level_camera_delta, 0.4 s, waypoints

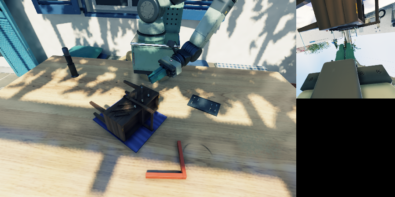R 21 326 496, -79 31 -53, 56 0 -83, 6. Camera 502, 1 66 75, 100 -1 0

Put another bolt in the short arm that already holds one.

R488525499496503506494
